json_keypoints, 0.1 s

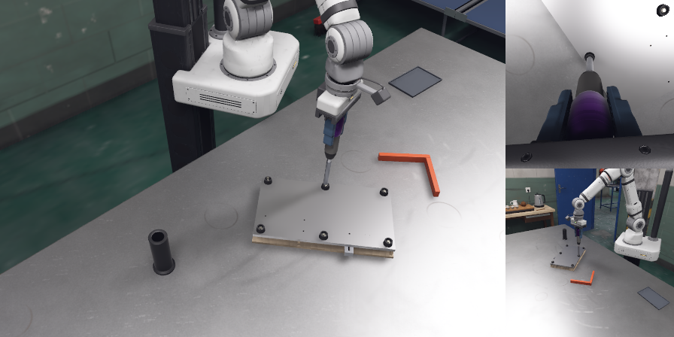R 368 -338 961, -1 0 -100, -30 -95 0, 34. Base. Camera 449 -1152 1651, -22 67 -71, 95 31 0
{"arm": {"points": [368.8, -338.2, 1081.2, 376.3, -312.2, 961.2, 360.0, -363.7, 961.2]}, "base": [0.0, 0.0, 0.000]}

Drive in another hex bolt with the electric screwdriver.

{"arm": {"points": [368.9, -337.7, 1082.5, 371.5, -327.7, 962.6, 365.3, -347.1, 962.5]}}
